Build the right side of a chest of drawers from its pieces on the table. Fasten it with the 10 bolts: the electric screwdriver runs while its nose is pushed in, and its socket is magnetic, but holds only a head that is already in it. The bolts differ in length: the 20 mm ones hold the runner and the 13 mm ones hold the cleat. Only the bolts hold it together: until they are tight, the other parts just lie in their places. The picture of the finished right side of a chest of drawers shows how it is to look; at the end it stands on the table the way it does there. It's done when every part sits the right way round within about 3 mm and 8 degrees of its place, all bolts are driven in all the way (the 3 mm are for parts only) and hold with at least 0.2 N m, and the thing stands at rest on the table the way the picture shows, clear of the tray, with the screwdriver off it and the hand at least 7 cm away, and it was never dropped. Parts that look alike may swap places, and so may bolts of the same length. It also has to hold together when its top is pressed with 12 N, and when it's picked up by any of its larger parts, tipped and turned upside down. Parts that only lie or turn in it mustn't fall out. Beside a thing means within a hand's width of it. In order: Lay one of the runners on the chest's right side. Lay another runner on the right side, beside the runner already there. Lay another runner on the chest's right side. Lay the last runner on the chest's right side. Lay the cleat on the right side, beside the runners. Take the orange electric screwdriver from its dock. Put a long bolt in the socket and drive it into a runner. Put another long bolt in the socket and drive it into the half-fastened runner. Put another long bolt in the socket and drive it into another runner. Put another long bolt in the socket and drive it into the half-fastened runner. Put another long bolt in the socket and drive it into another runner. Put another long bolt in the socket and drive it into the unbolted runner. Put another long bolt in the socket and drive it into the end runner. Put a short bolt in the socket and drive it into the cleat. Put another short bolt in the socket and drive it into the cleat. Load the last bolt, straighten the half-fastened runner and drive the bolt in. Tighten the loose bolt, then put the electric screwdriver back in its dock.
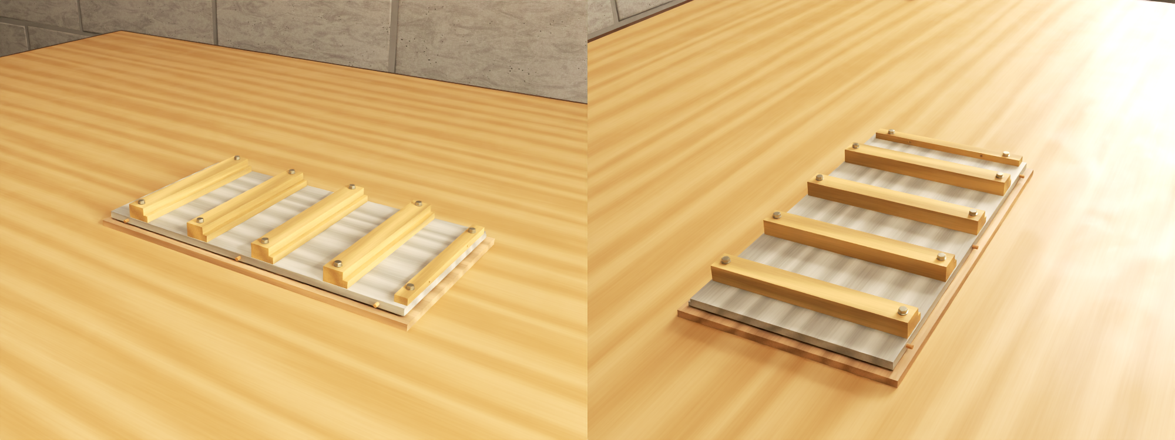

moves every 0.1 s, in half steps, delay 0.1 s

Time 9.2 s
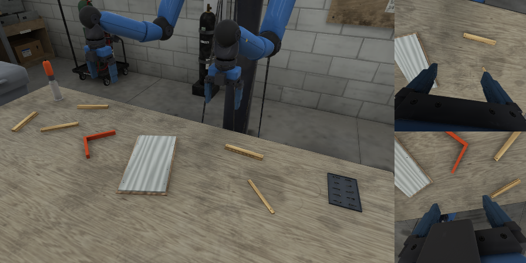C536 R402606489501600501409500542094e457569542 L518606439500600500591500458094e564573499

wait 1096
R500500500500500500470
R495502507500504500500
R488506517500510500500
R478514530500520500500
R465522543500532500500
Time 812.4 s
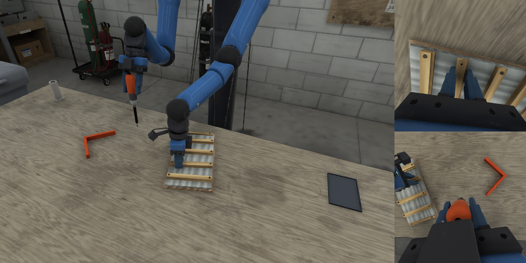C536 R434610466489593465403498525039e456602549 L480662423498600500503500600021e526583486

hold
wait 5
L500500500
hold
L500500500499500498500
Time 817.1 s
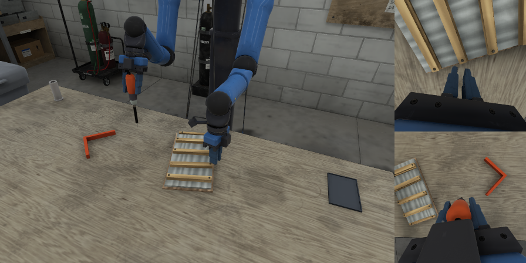C536 R434610466489593465403498525039e456602549 L513653419500600500555500584014e544595492

hold
hold
hold
hold
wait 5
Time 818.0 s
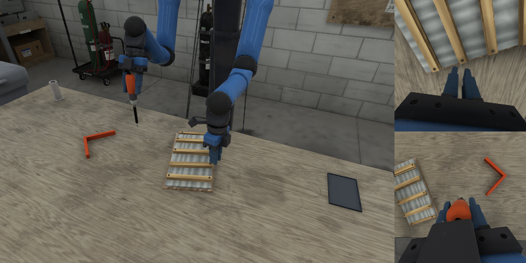C536 R434610466489593465403498525039e456602549 L513653419500600500555500584014e544595492

hold
hold
hold
hold
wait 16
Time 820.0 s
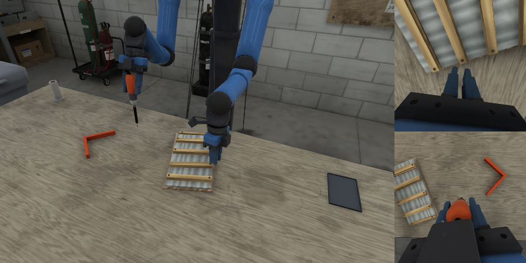C536 R434610466489593465403498525039e456602549 L513653419500600500555500584014e544595492

hold
hold
hold
hold
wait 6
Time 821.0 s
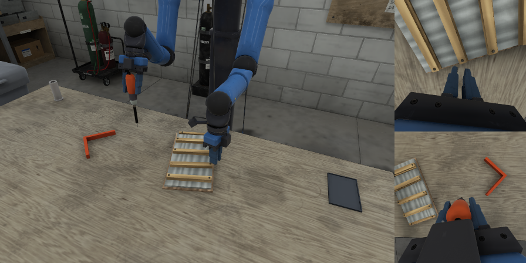C536 R434610466489593465403498525039e456602549 L513653419500600500555500584014e544595492

hold
hold
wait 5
L495502504
L491508507
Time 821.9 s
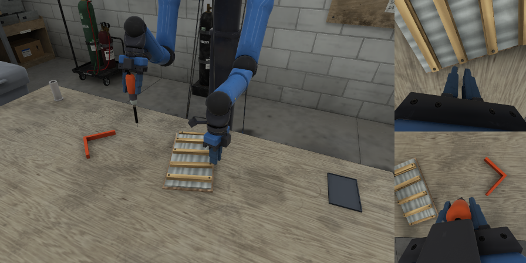C536 R434610466489593465403498525039e456602549 L513653419500600500555500584014e544595492

L486516511
L483520514
L487518510
L492516506
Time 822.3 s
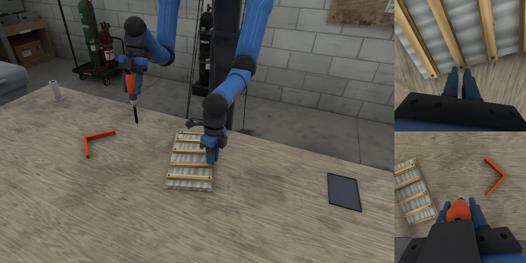C536 R434610466489593465403498525039e456602549 L509656421500600500555500584014e543595494

L497514502
L500508503
L501504502
hold
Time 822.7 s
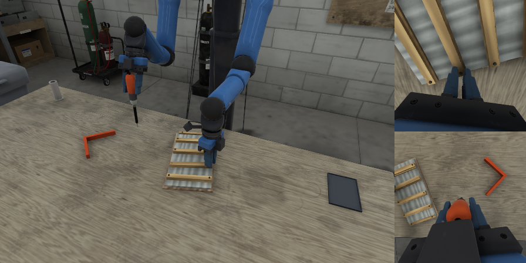C536 R434610466489593465403498525039e456602549 L508659421500600500555500584014e542595494

hold
L500502500500500500486
hold
hold
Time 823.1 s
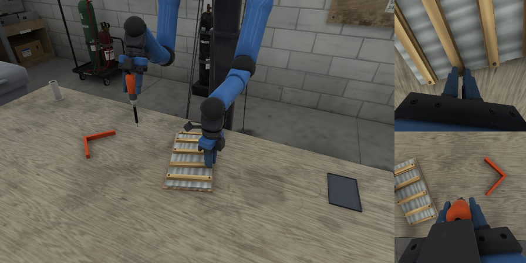C536 R434610466489593465403498525039e456602549 L508659422500600500555500584014e542595494

hold
hold
hold
hold
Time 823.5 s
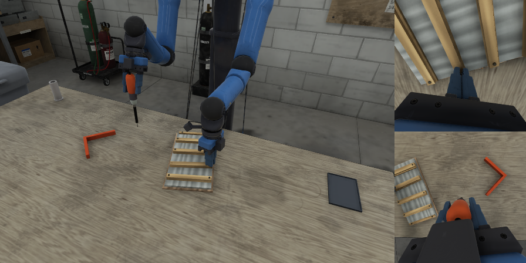C536 R434610466489593465403498525039e456602549 L508659422500600500555500584006e542595494

hold
hold
hold
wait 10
L500502500500496500500
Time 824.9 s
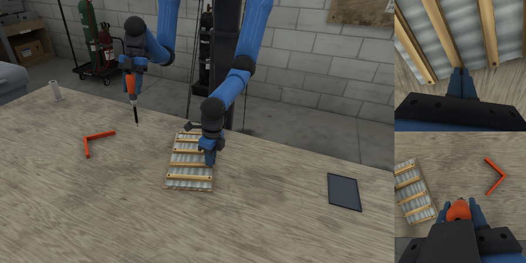C536 R434610466489593465403498525039e456602549 L508659422500600500555500584006e542595494

L502502499500492500500
L501502502500486500500
L501502502500482500500
L501502502500480500500
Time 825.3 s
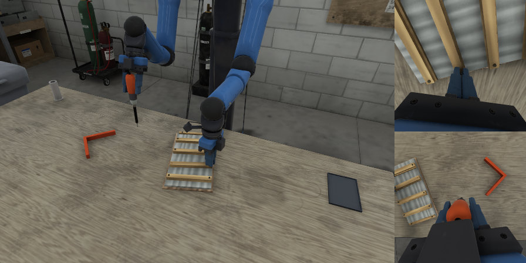C536 R434610466489593465403498525039e456602549 L508659422500600500550500587006e542595494

L501502502500478500500
L501502502500478500500
L503502500500478500500
L503500500502478499500
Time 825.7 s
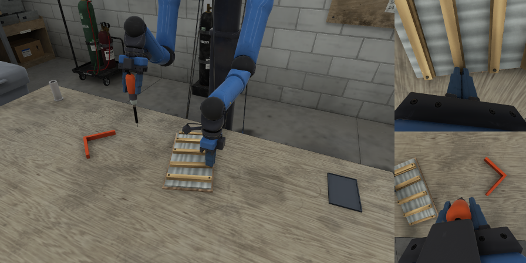C536 R434610466489593465403498525039e456602549 L509659422500600500536500593006e542595494

L503502500502478499500
L501502502500478500500
L501502502499478498500
L501502502500478500500
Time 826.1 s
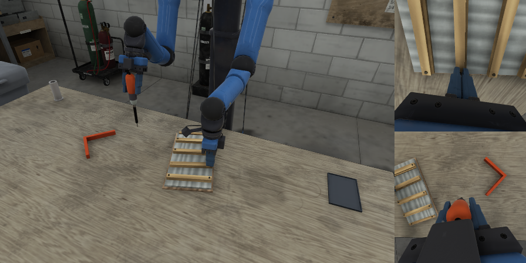C536 R434610466489593465403498525039e456602549 L509659422500600500520500598006e542595494

L501502502500478500500
L501502502500478500500
L501502502500482500500
L501502502500488500500
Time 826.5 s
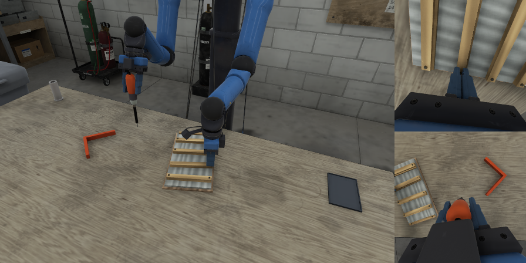C536 R434610466489593465403498525039e456602549 L509659422500600500504500600006e542595494

L501502502500492500500
hold
hold
hold
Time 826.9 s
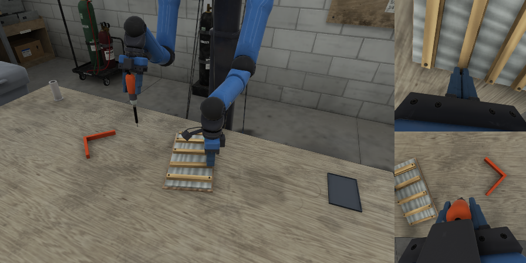C536 R434610466489593465403498525039e456602549 L509659422500600499498501600006e542595494

hold
hold
hold
hold
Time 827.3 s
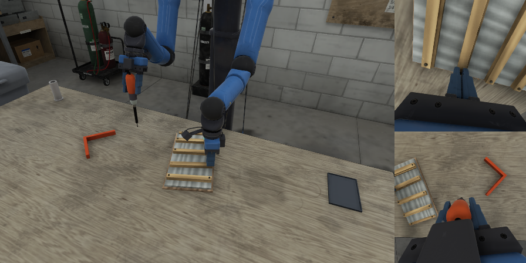C536 R434610466489593465403498525039e456602549 L509659422500600499498501600006e542595494

hold
hold
hold
hold
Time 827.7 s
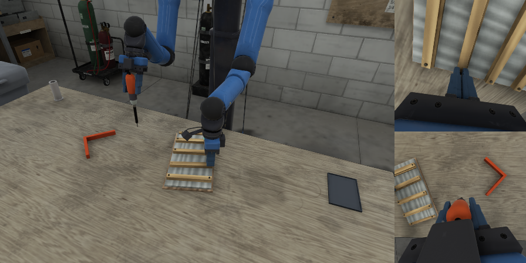C536 R434610466489593465403498525039e456602549 L509659422500600499498501600006e542595494

hold
hold
hold
hold
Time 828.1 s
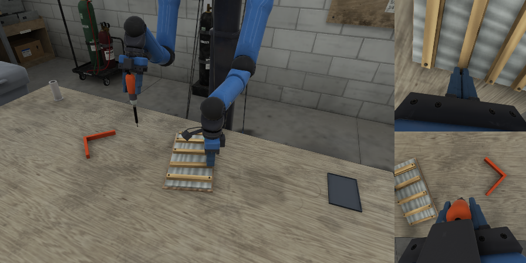C536 R434610466489593465403498525039e456602549 L509659422500600499498501600006e542595494

hold
hold
hold
hold
